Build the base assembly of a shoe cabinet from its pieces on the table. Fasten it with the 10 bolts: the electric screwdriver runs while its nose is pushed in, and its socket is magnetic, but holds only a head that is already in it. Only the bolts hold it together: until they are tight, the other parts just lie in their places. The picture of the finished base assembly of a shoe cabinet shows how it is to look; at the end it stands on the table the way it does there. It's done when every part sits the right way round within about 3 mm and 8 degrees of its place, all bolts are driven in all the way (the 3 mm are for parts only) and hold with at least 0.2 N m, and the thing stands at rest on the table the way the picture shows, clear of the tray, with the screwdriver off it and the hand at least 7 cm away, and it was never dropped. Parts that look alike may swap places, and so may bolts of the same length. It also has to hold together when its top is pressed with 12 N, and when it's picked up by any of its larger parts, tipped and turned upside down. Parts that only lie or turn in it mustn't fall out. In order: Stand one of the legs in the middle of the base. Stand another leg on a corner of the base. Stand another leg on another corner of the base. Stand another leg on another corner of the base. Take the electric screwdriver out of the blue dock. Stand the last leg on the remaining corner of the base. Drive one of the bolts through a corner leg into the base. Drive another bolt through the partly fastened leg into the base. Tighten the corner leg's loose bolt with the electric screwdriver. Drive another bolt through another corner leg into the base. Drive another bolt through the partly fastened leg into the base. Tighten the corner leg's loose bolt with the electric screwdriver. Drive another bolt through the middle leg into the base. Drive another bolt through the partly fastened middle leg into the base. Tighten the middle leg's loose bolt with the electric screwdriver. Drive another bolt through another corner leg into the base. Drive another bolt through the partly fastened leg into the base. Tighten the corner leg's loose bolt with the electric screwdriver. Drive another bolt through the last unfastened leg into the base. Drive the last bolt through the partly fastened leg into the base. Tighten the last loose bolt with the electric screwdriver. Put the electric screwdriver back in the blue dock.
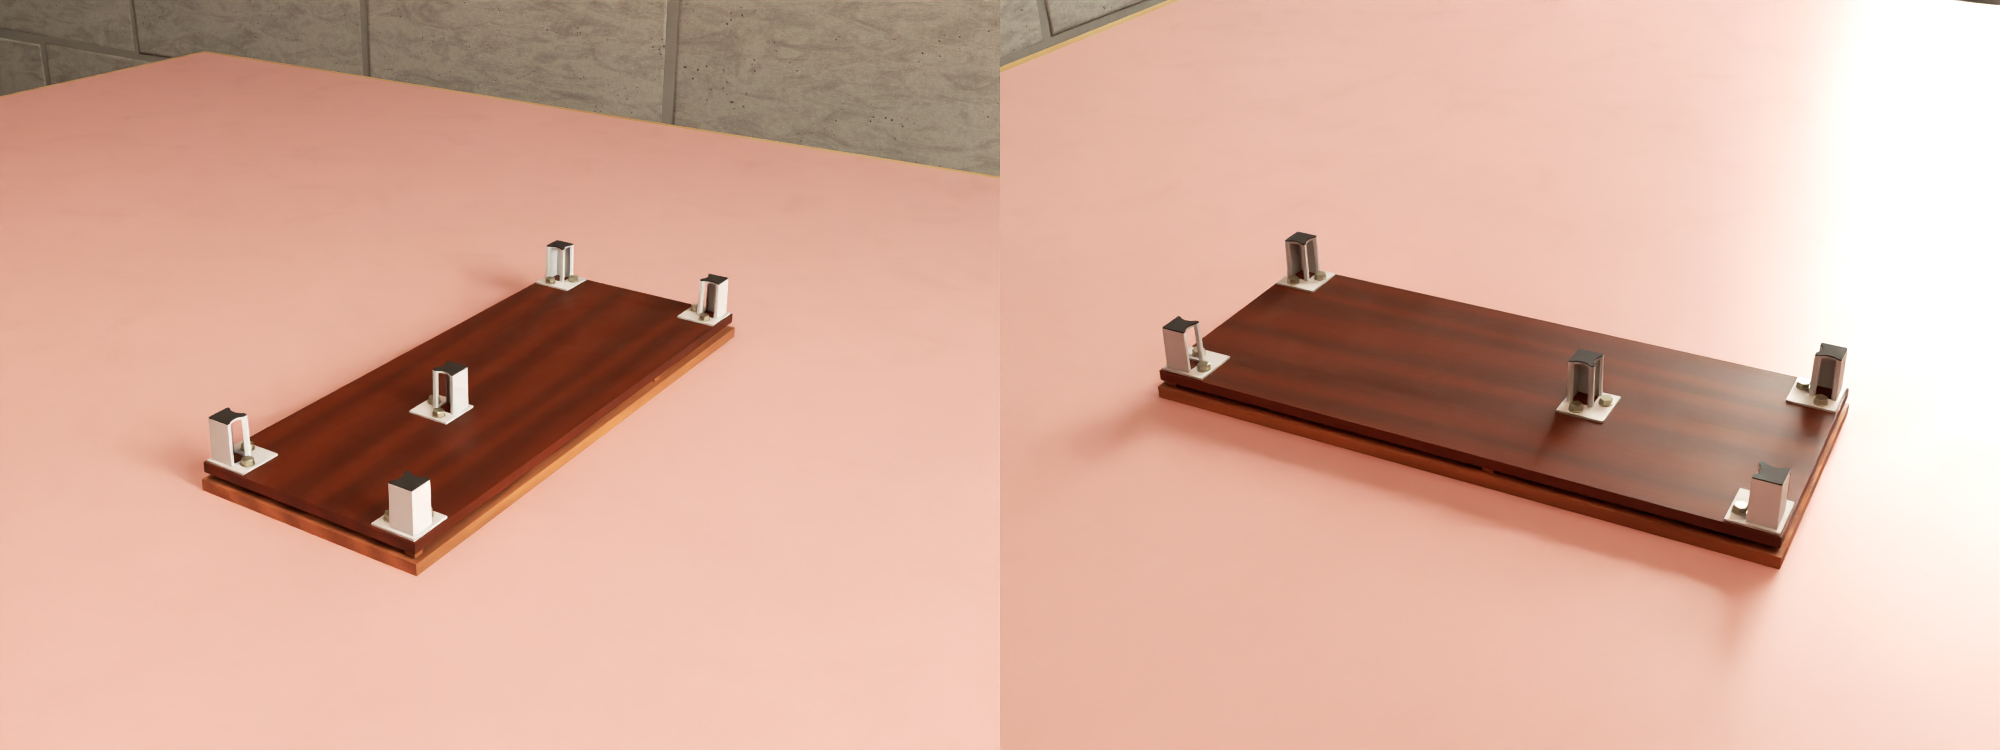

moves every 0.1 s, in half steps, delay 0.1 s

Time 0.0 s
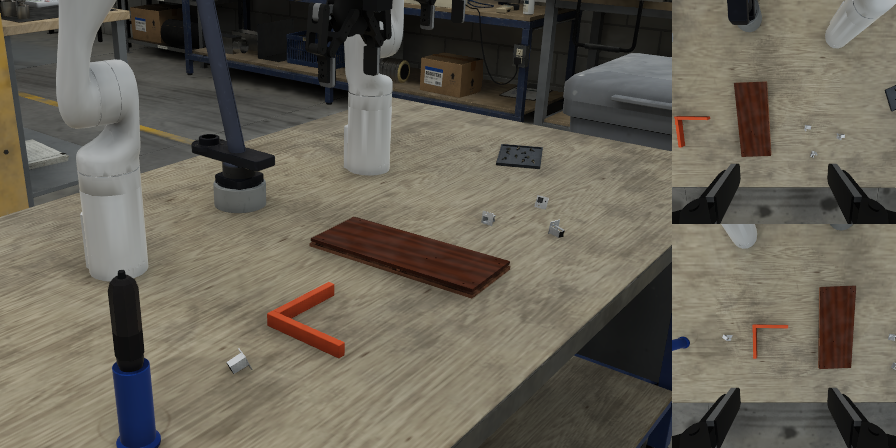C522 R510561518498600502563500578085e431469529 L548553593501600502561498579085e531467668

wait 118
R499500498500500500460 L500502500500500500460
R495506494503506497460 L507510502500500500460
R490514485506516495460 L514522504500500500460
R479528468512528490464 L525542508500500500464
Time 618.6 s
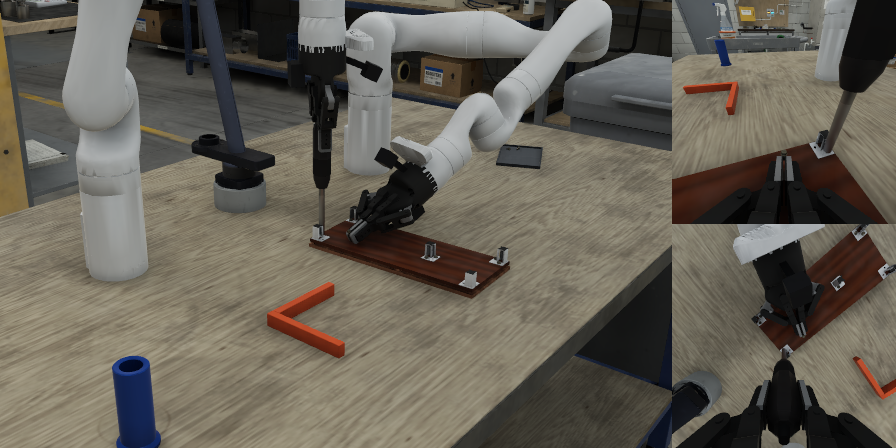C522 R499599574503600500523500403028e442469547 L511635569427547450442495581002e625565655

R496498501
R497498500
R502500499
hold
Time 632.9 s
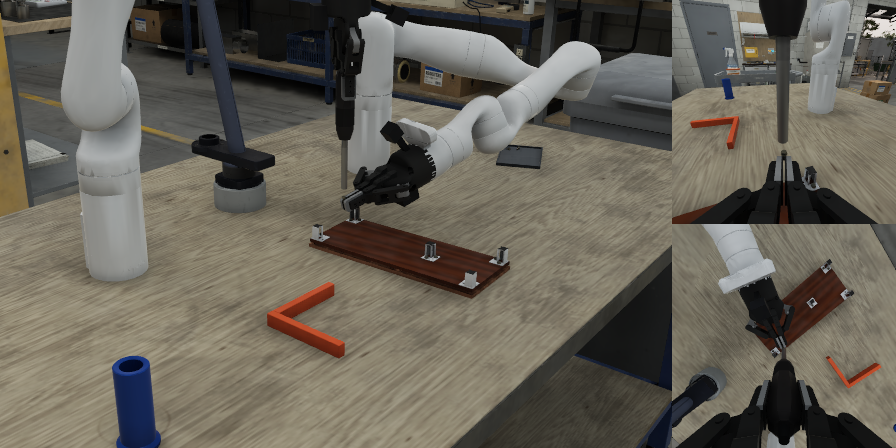C522 R508577567503600500523499403028e437468545 L509621571420527446443496582002e626588671

R498512501
R500508500
R500506500
hold
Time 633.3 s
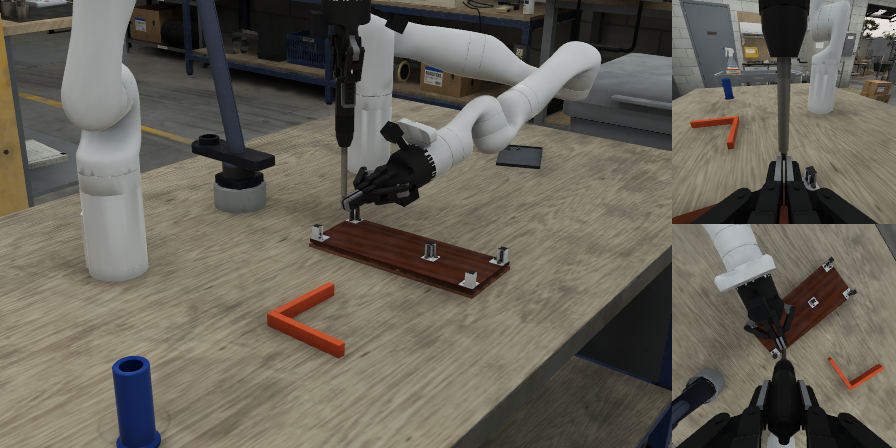C522 R508579567503600500523499403028e438469545 L509621571420527446443496582002e626588671

R499500498
L500498500
R502498499
R503500500500500500500
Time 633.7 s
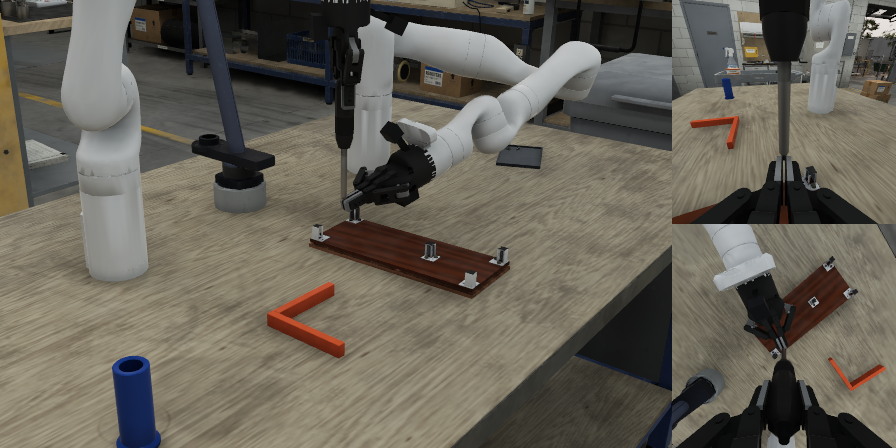C522 R508579567503600500523500403028e438468545 L509621571420527446443496582002e626588671

R503500503
R500500503 L500500500498500501500
R497500503 L500498500
R497500500
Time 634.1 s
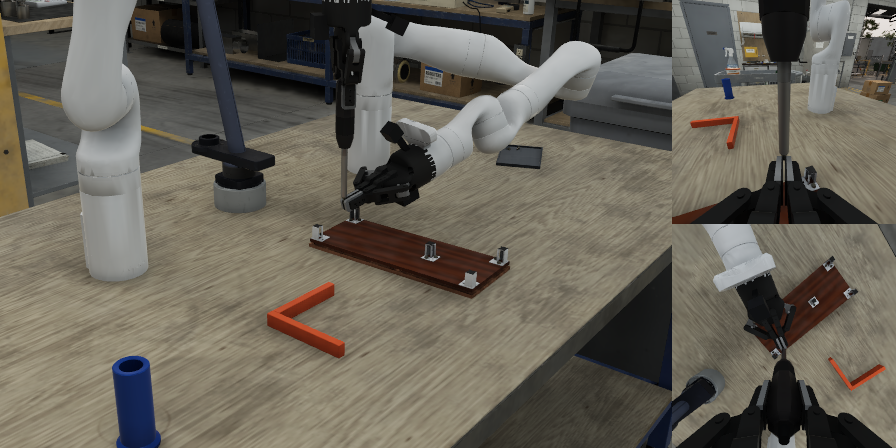C522 R508579567503600500523499403028e438469545 L509621571420526446443496582002e626589672

R497500497 L500498500
R499500496
R503500497
hold
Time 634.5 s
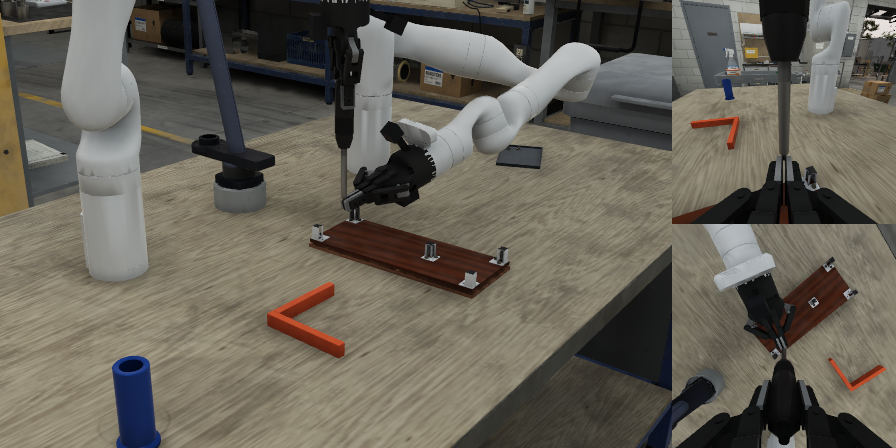C522 R508579567504600501523500403028e437468545 L509621571420526446443496582002e626589671

R501502502
hold
hold
hold
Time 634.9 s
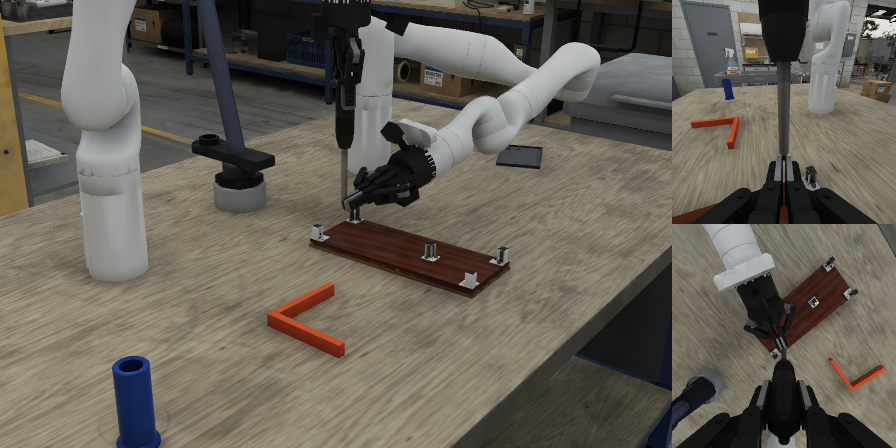C522 R508579567503600501523500403028e438468545 L509621571420526446443496582002e626589671

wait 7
R500500500
R500498500
R500498500500488500500
R500498500500474500500
R500500500500466500500
